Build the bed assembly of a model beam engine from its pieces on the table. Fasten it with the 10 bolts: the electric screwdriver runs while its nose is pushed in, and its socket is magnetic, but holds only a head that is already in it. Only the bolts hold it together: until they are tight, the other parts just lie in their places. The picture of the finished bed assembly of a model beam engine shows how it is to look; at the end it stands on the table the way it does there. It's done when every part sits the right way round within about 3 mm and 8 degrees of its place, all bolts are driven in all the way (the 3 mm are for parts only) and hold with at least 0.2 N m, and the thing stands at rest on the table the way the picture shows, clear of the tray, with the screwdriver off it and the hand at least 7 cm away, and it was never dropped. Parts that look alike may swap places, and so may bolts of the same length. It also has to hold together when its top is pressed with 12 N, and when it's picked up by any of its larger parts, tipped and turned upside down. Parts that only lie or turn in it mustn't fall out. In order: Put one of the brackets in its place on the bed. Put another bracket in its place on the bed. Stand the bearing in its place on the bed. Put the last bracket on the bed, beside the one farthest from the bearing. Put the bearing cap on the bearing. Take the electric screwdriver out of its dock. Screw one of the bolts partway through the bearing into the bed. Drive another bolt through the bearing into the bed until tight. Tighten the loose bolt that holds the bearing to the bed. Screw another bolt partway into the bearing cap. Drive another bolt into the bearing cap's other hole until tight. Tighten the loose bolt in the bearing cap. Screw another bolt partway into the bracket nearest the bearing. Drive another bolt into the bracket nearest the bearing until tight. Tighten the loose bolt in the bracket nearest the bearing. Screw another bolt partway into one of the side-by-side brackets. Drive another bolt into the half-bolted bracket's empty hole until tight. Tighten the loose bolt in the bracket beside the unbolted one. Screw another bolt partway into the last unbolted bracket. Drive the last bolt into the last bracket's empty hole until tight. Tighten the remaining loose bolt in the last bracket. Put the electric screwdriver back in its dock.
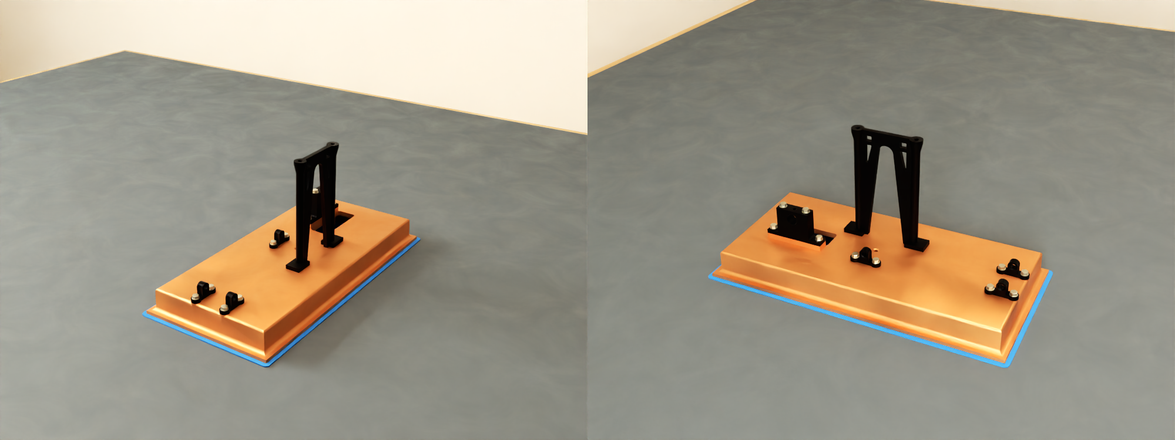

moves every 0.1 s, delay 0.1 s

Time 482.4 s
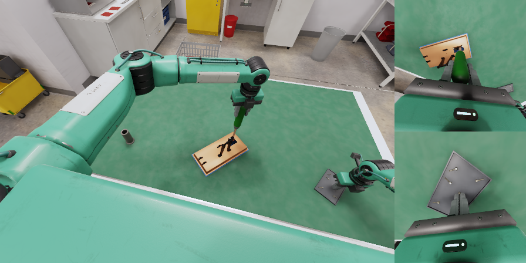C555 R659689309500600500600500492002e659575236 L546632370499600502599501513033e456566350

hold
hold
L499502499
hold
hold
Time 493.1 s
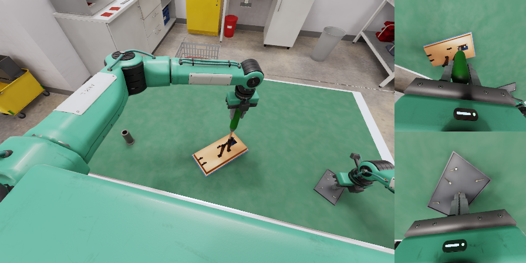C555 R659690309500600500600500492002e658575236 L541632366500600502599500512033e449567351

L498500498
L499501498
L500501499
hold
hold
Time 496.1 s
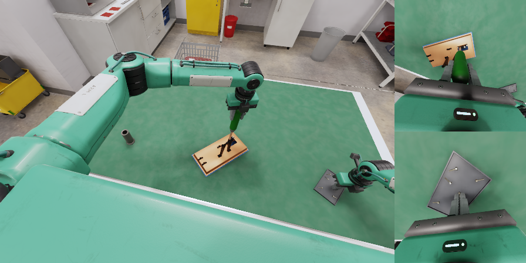C555 R659690309500600500600500492002e659575237 L542634366499600502599500513033e450567351

L499503499
hold
hold
hold
hold
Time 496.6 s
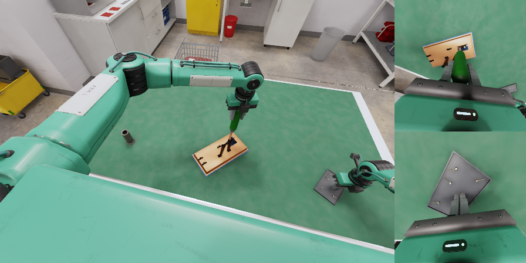C555 R659690309500600500600500492002e659575237 L542634366499600502599501513033e450567351

hold
hold
L498503499
hold
L499503499
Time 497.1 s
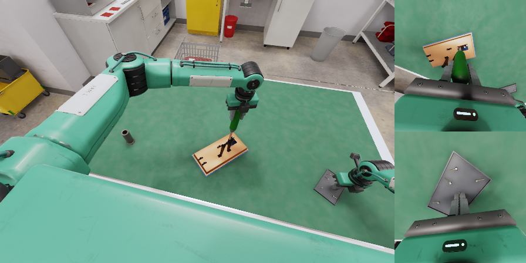C555 R659690309500600500600500492002e658575237 L541634366499600502599500513033e450568351

hold
hold
hold
hold
hold
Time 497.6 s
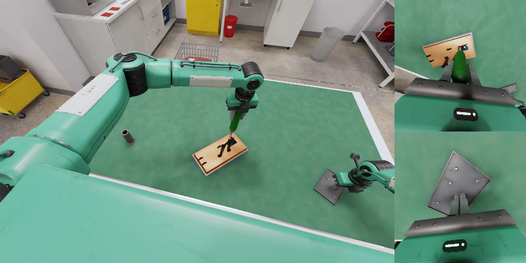C555 R659690309500600500600500492002e659575237 L542634366499600502599501513033e450568351

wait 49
R498490500 L499501500
R495480500501499500500 L499499500
R482474502501496501500 L498496499
R466476505502492503500 L498494498
R454479509503489504500 L498491499
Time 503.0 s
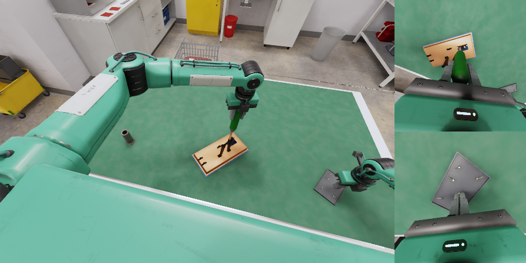C555 R654683310499600501600501496002e659571234 L541633366499600502599500513033e449567351

R449483510504487505500 L499487499
R447486509504485505500 L499482499
R447489507505483506500 L498481499e501489502
R448489508506482507500e499504509 L494478500498502497500
R449487511507482507500 L490477501495504494500
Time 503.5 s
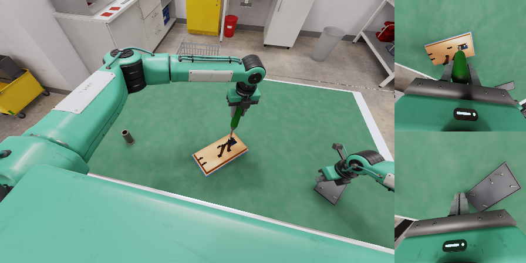C555 R628674314489599507597509523002e660571235 L541625366500600502599500512033e448562351

R449486512507482507500 L485476502492505491500
R446489509508481507500 L481479501491507488500
R447489508509480507500 L479483498491508486500
R448488507510481507500 L478489494491508485500
R449489508510482507500 L478492491492508484500
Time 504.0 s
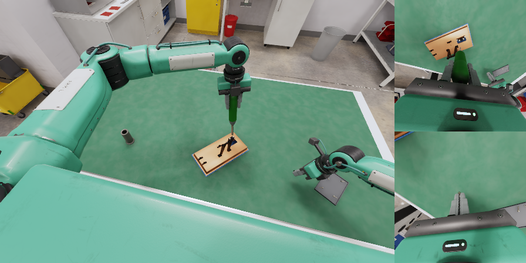C555 R602668319473595514582515555002e658574240 L533616366519597486598481502033e430565350

R450490509510483507500e495508518 L476494489493507483500
R449489510511483506500 L476496487495507482500
R448488510511484506500 L476499485497507482500
R447488509511486506500 L476501480498506482500e456520481
R448487510510487506500 L477502476499505482500
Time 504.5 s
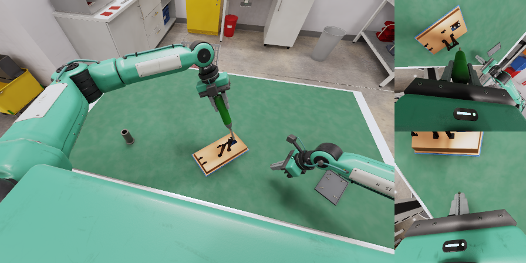C555 R576663324457588521560510579002e655579249 L522615360545585474587452492033e407576343

R449486509510489505500 L481503475500504485500
R449485509509490504500 L485505476501504488500
R453484509508492503500e487511527 L489504479502503490500
R458484509506494503500 L491502481502502492500
R470485507503497502500 L493501484501501494500
